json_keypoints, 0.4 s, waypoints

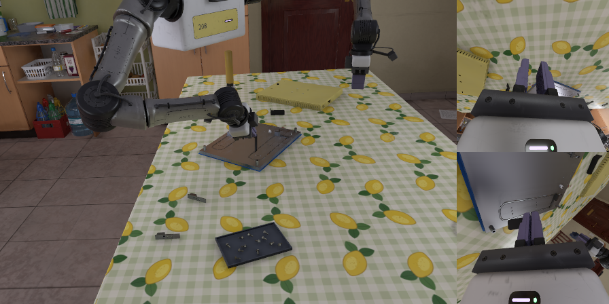R 334 -131 90, -14 63 -76, -49 62 61, 2. L 480 269 163, 0 -1 -100, 47 -88 1, 18. Base. Camera 1019 -901 571, -63 62 -47, 72 69 -6
{"right": {"points": [351.2, -206.7, 181.1, 339.7, -137.4, 83.2, 328.9, -123.8, 96.5]}, "left": {"points": [480.5, 270.4, 283.5, 489.2, 252.7, 163.7, 471.5, 285.8, 163.3]}, "base": [0.0, 0.0, 0.000]}

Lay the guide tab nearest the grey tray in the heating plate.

{"right": {"points": [270.3, -130.8, 177.4, 276.3, -64.7, 76.9, 257.1, -60.3, 80.7]}, "left": {"points": [480.7, 270.6, 283.5, 489.5, 252.9, 163.7, 471.8, 286.0, 163.4]}, "base": [-0.1, 0.1, 0.000]}
